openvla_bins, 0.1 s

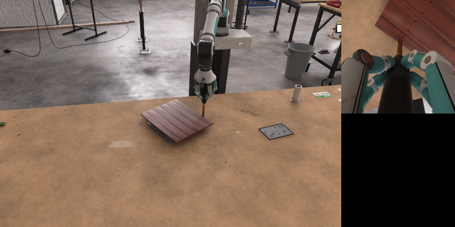R 173 -92 1374, 5 82 58, -36 -52 77, 26, tips 0 -21 146, 20 -7 146, 11 18 146, -13 16 146, -20 -7 146. Base. Camera 864, 0 -83 -56

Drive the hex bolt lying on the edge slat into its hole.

128 128 128 128 128 128 18 128 128 128 128 128 128 128 128 128 128 128 128 128 128 128 128 128 128
